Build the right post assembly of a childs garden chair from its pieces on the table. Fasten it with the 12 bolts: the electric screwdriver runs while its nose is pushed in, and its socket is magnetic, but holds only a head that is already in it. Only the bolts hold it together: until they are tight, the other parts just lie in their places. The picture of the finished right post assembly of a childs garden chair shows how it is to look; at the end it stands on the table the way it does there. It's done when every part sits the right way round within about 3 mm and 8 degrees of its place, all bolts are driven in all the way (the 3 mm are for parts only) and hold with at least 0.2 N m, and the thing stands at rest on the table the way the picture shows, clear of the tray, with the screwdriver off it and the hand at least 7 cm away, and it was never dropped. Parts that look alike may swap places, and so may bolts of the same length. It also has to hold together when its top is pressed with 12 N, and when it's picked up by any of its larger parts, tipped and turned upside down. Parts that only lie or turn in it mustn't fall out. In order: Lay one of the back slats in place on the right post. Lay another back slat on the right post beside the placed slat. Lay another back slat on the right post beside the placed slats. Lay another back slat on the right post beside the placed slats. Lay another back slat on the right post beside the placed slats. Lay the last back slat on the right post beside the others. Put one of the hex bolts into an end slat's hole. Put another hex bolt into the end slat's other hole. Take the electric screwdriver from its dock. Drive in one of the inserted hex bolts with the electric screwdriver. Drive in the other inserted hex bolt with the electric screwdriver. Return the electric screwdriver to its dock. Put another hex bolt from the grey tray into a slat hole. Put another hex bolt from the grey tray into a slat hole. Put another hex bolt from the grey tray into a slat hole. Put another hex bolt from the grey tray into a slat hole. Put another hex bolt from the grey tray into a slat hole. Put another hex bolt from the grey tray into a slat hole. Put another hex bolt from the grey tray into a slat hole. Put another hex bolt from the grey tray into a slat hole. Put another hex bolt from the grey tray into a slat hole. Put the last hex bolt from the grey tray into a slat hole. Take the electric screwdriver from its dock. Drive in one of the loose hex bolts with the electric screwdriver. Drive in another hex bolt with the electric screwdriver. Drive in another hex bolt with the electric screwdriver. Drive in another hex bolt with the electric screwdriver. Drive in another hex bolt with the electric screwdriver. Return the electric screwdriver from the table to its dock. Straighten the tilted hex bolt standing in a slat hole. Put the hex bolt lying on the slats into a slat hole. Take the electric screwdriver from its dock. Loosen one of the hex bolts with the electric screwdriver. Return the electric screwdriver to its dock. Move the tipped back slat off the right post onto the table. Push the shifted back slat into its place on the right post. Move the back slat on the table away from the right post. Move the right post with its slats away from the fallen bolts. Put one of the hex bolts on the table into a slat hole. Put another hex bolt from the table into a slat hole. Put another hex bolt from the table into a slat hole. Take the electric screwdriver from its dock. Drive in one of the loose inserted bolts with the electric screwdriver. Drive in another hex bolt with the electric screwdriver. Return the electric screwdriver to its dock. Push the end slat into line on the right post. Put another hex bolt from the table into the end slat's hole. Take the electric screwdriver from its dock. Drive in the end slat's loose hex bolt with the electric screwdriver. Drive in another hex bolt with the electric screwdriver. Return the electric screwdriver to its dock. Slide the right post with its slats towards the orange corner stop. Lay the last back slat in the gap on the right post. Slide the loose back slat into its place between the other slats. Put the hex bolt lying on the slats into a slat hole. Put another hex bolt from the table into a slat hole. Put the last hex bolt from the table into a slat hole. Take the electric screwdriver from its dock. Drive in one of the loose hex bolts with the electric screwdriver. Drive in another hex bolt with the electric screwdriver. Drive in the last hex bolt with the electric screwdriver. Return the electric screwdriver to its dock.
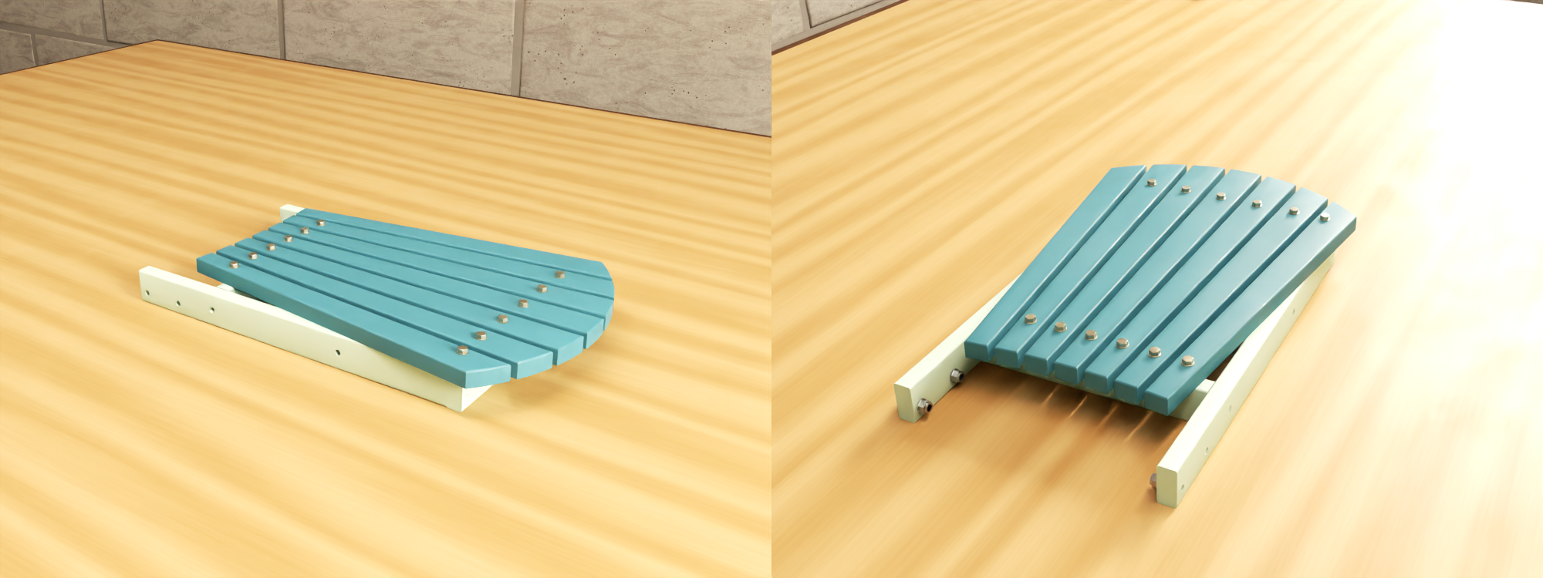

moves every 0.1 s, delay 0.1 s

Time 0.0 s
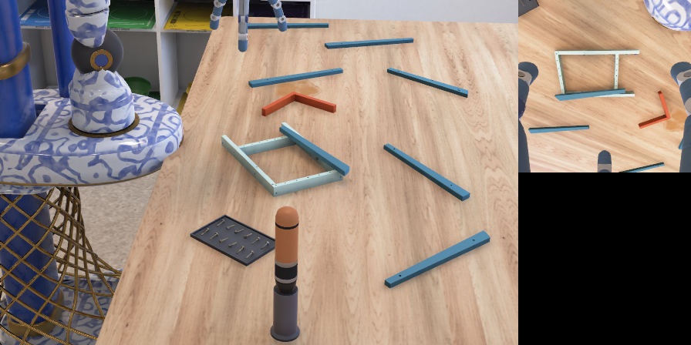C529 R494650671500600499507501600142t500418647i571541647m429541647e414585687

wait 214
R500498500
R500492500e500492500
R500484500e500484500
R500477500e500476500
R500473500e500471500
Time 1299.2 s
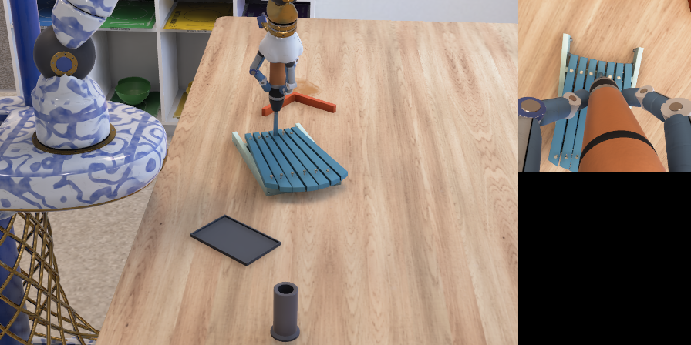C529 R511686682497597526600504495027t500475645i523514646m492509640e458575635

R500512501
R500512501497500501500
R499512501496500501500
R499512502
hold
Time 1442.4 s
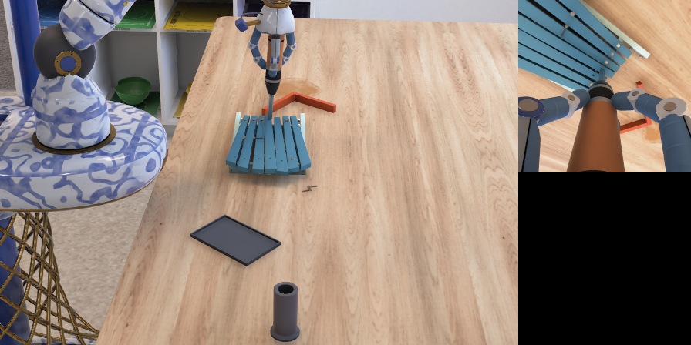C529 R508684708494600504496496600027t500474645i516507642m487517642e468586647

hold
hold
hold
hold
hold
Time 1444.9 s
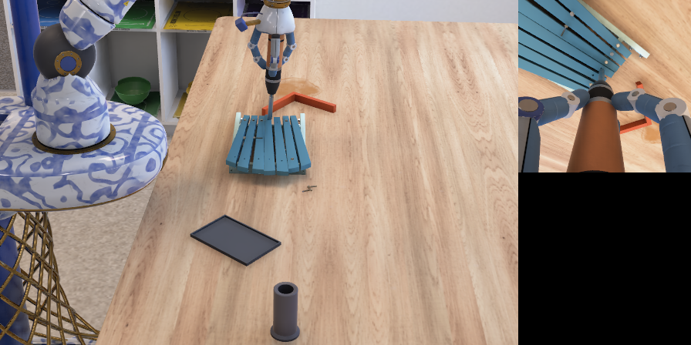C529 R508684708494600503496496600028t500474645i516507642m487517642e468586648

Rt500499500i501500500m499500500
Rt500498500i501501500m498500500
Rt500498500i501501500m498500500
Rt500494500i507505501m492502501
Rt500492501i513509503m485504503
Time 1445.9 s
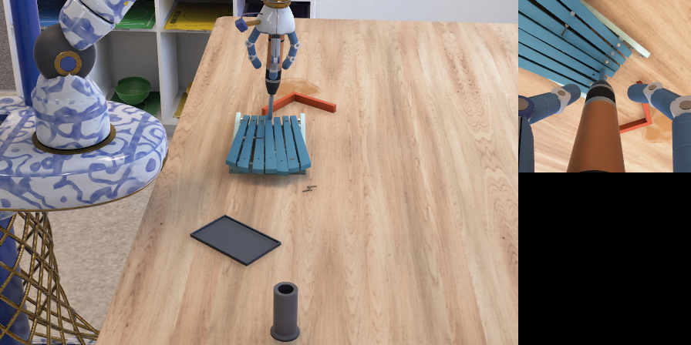C529 R508684708494600504496496600058t500462646i532518646m468519647e467586647

R499516499500493501500i501501500m499500500
R498516499500486501500
R498516500501482501500
R498516499501481500500
R499516499501482500500
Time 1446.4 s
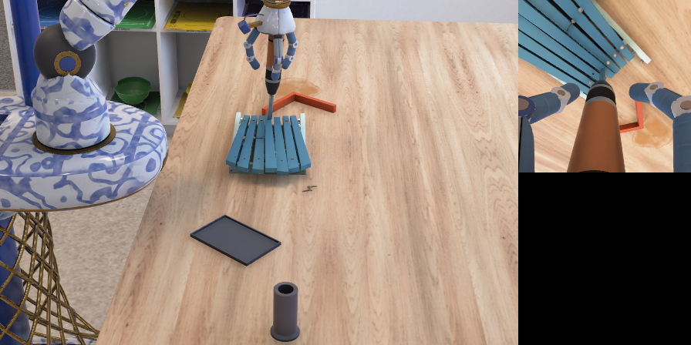C529 R508684707494600504476495597060t500462647i533519646m467519647e468586646

R499516499500482501500
R499516499500482501500
R499516499501481500500
R499516499501481500500
R499516499501483501500t500503500i498499500m503498500
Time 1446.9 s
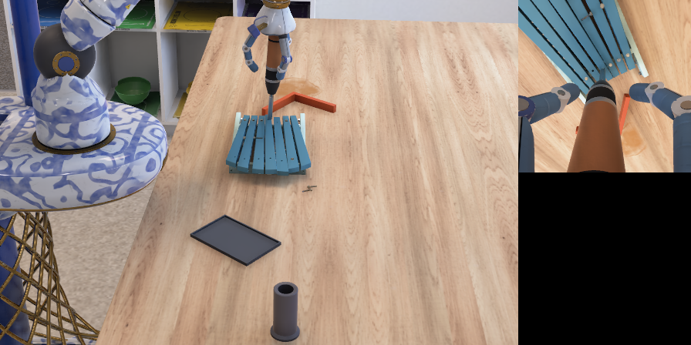C529 R507684707495600504446494584060t500462647i533519646m467519647e470587644

R499516500500489501500t500509500i493496500m508496500
Rt500512500i490494500m511494500
Rt500512500i490494500m511494500
Rt500505500i490494500m505497500
Rt500500499i496498501m505497500
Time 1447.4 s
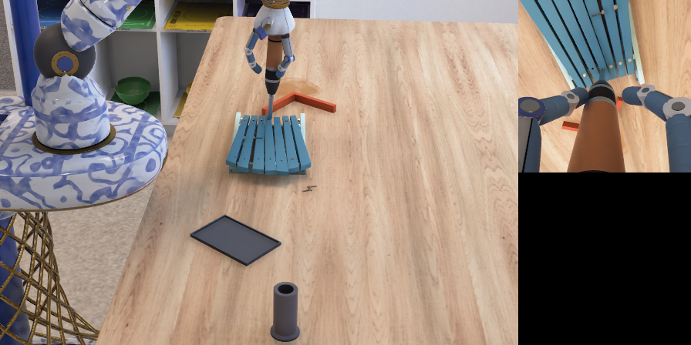C529 R507684707495600504436494576038t500473647i524514646m477514647e471587643

Rt500499499i496498500m501499499
Rt500511496i491495495m512493494
Rt500521492i481489488m522487487
Rt500527488i475485482m529483481
Ri476486484
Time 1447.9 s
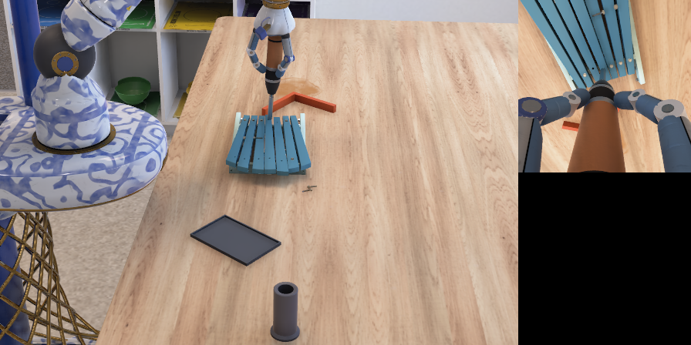C529 R507684707495600504436494576030t500474646i516510645m480512646e471587643

hold
hold
Rt500524488i477486484
hold
hold
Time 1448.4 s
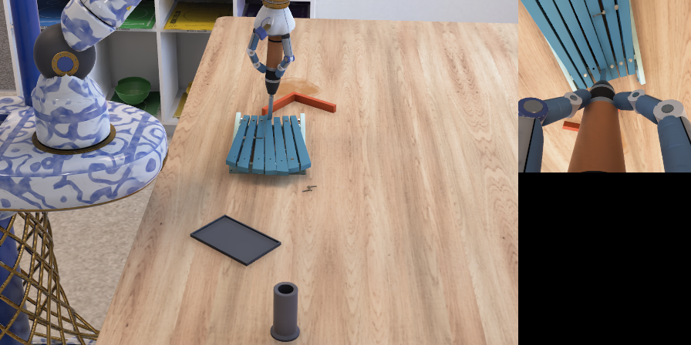C529 R507685707495600504436494577028t500475646i516510645m481513646e470587643

hold
hold
hold
hold
hold
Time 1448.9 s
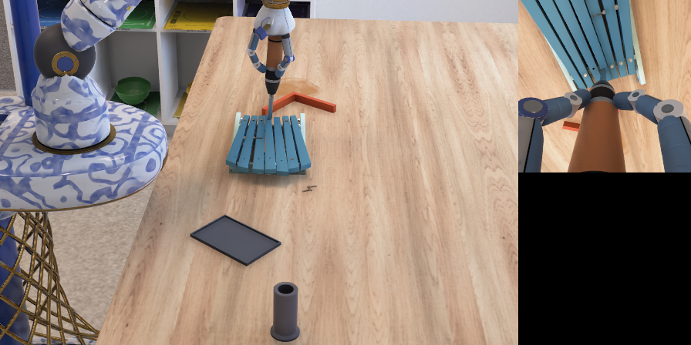C529 R507685707495600504436494577028t500475646i516510645m481513646e470587643

hold
hold
hold
hold
hold
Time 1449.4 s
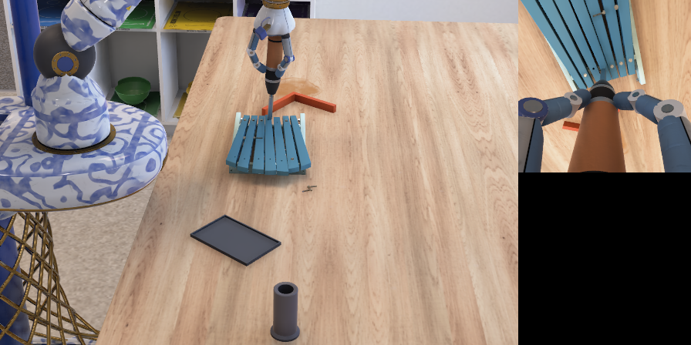C529 R507685707495600504436494577028t500475646i516510645m481513646e470587643

hold
hold
hold
hold
hold
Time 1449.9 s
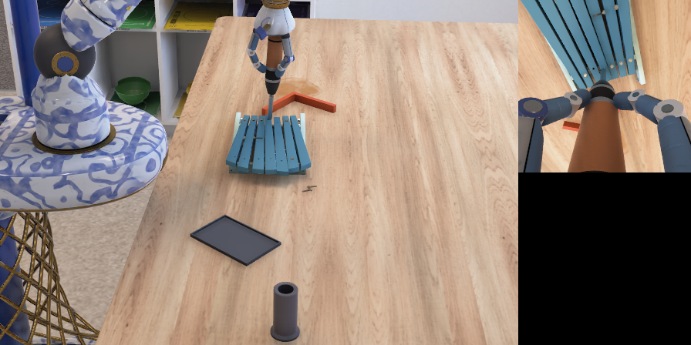C529 R507685707495600504436494577028t500475646i516509645m481513646e470587643

hold
hold
hold
hold
hold
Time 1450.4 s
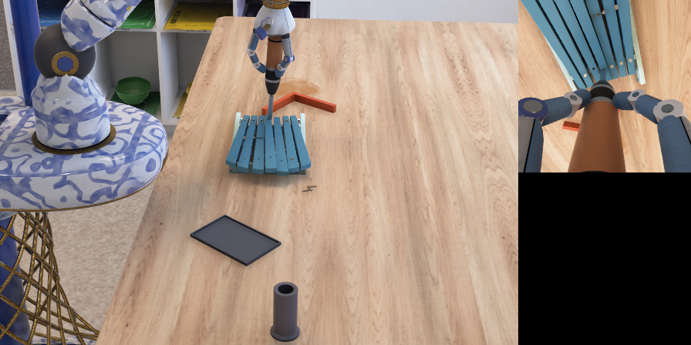C529 R507684707495600504436494577028t500475646i516509645m481513646e471587643

hold
hold
hold
hold
hold
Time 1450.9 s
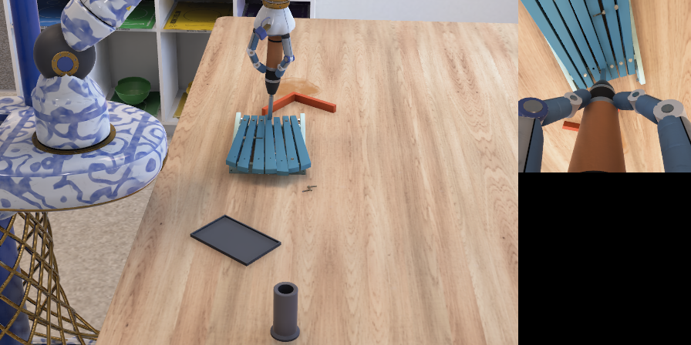C529 R507684707495600504436494577028t500475646i516509645m481513646e470587643

hold
hold
hold
hold
hold
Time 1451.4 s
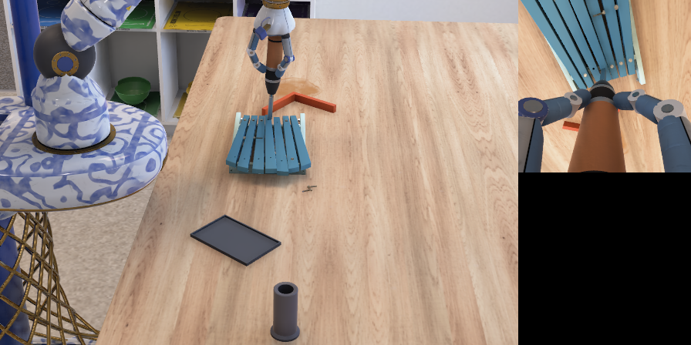C529 R507684707495600504436494577028t500475646i516509645m481513646e470587643

hold
hold
hold
hold
hold
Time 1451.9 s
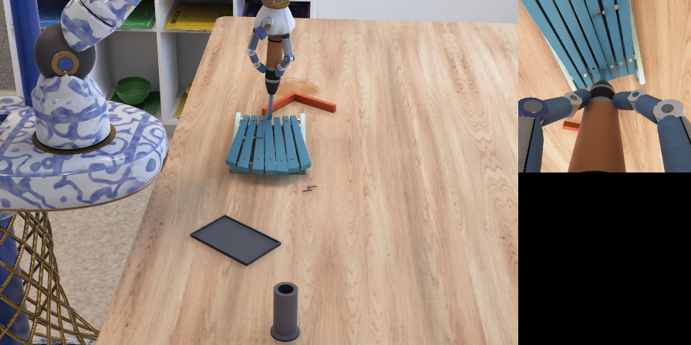C529 R507684707495600504436494577028t500475646i516509645m481513646e470587643

hold
hold
hold
hold
hold
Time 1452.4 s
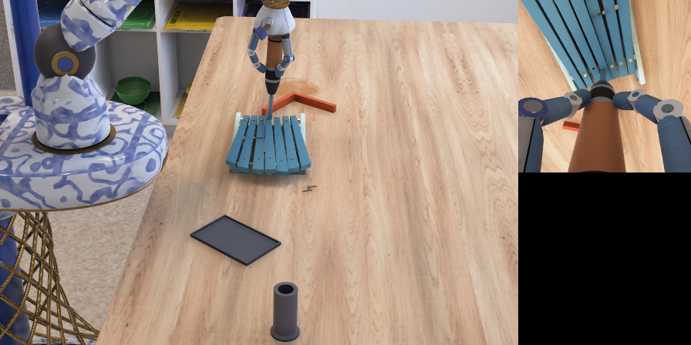C529 R507684707495600504436494577028t500475646i516509645m481513646e470587643

hold
hold
hold
hold
hold
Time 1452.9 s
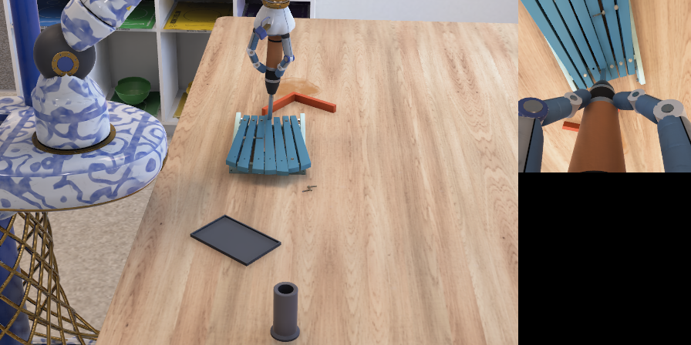C529 R507684707495600504436494576028t500475646i516509645m482514646e471587643

R498517501499500501500
hold
R497518501499500501500
R498518501499500501500
R498518501
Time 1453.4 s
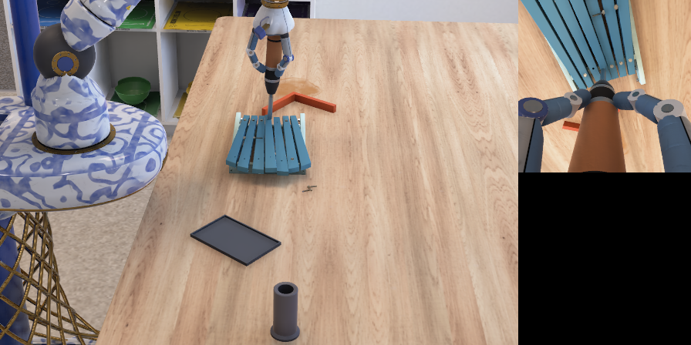C529 R507684707496600503436495577028t500475646i516509645m482514646e470587644

R498517501499500501500
R498518501499500501500
R497518501498500501500
R498517501
hold
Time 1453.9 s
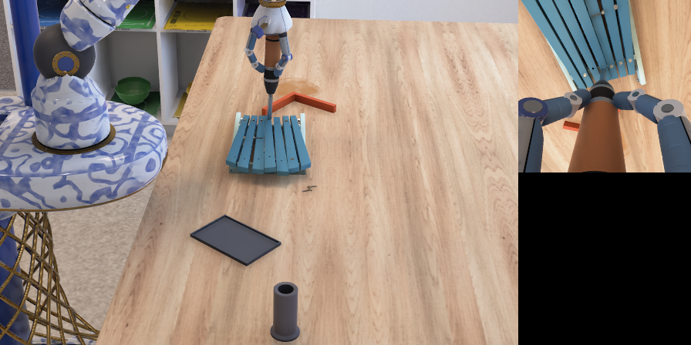C529 R506684708498600502436497577028t500475646i516509645m482514646e469587645

R499518500
hold
hold
hold
R499517499
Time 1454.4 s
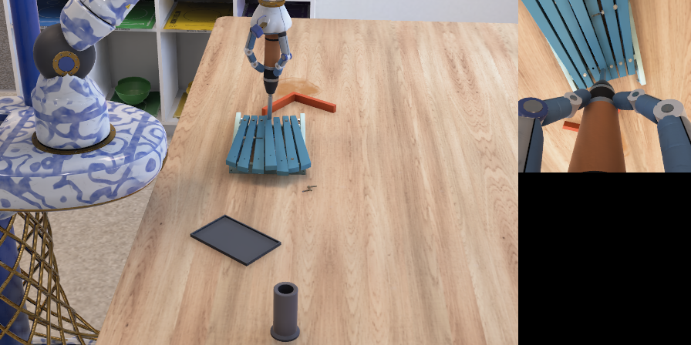C529 R506684708498600501436498577028t500475646i516509645m482514646e469587645

hold
hold
hold
R499518500
hold
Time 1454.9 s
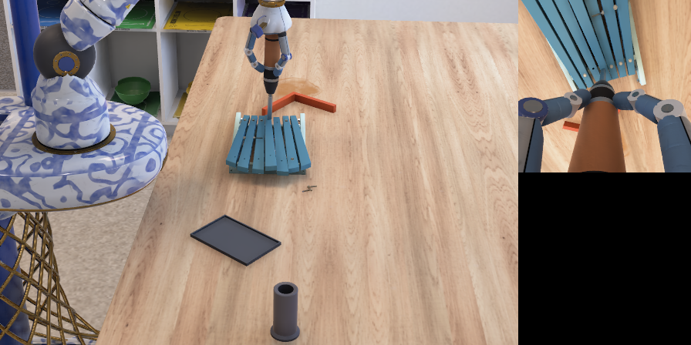C529 R506684708498600501436498577028t500475646i516509645m482514646e469587645

hold
Re502504504
hold
hold
hold
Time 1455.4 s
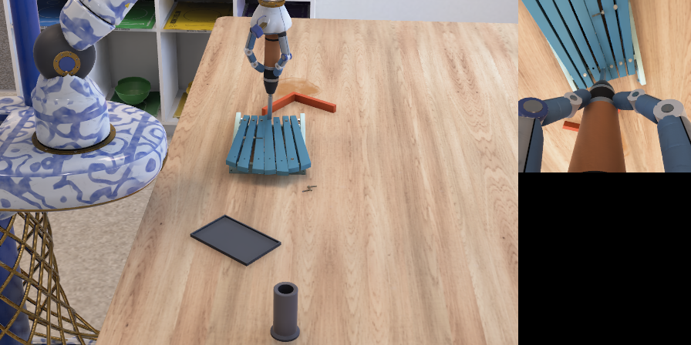C529 R506684708498600501436498577028t500475646i516509644m482514646e468586646

hold
hold
hold
hold
hold
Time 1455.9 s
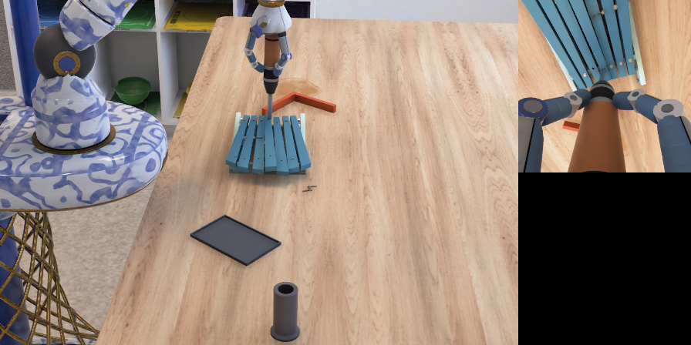C529 R506684708498600501436498577028t500475646i516509644m482514646e468586646

hold
hold
hold
hold
hold
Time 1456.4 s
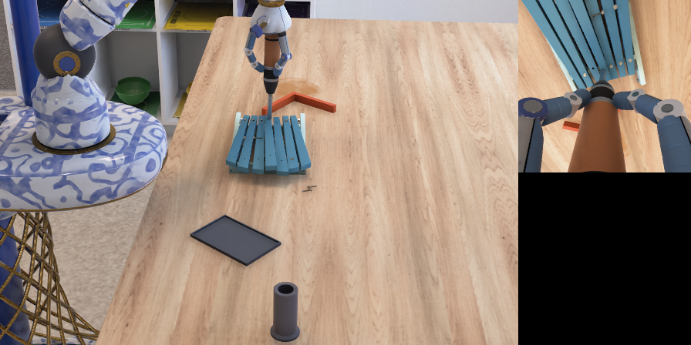C529 R506684708498600501436498577028t500475646i516509644m482514646e468586646

hold
hold
hold
hold
hold
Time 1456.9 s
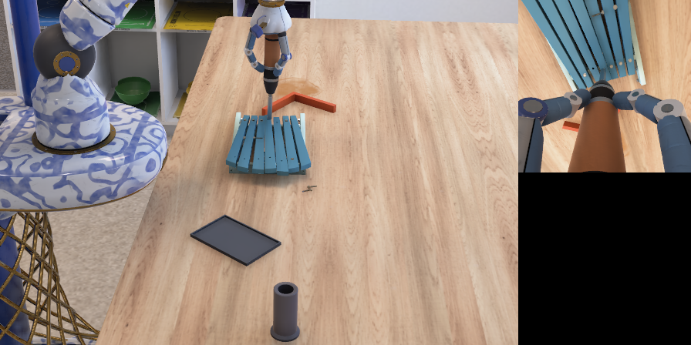C529 R506684708498600501436498577028t500475646i516509644m482514646e468586646

hold
hold
hold
hold
hold
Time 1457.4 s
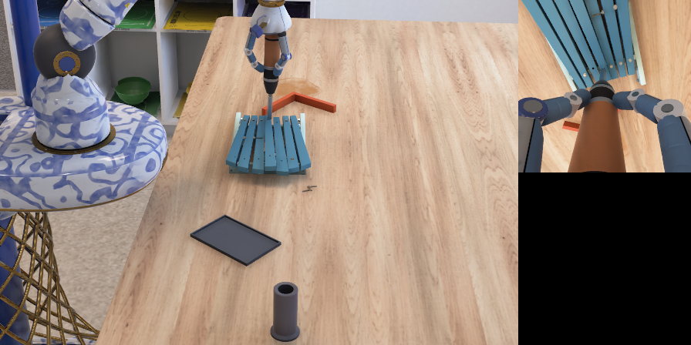C529 R506684708498600501436498577028t500475646i516509644m482514646e468586646

hold
hold
hold
hold
hold
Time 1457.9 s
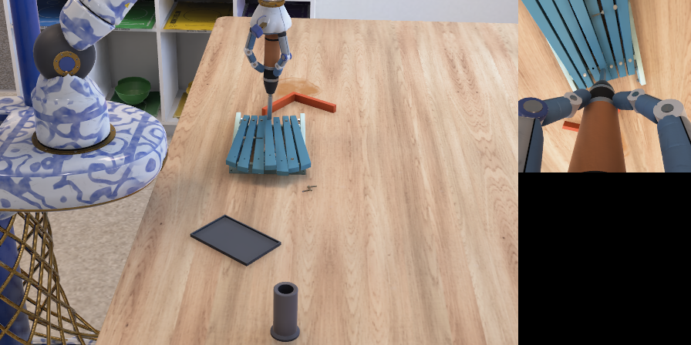C529 R506684708498600501436498577028t500475646i516509644m482514646e468586646

hold
hold
hold
hold
hold
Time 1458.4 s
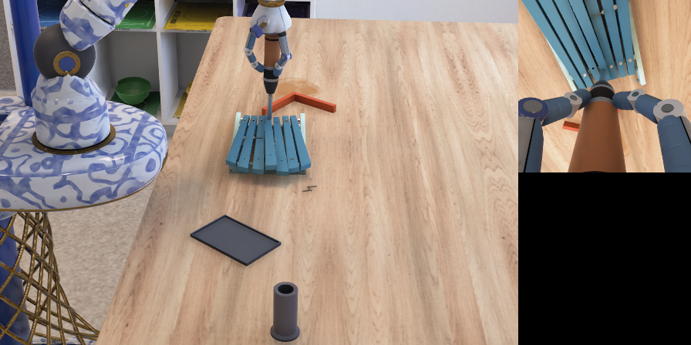C529 R506684708498600501436498577028t500475646i516509644m482514646e468586646

hold
hold
hold
hold
hold
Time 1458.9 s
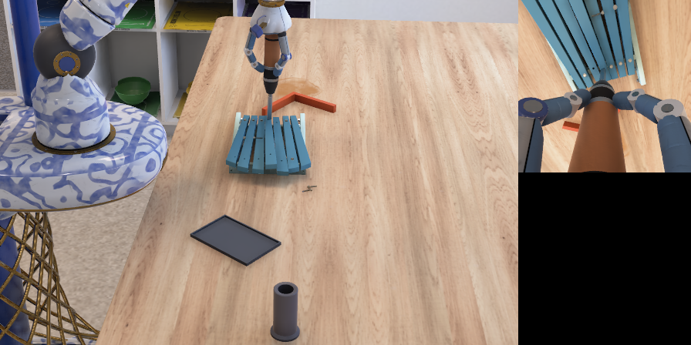C529 R506684708498600501436498577028t500475646i516509644m482514646e468586646

R499518500500500501500
R498518500499500501500
R498518500499500501500
R499517501499500501500
R498518501499500501500
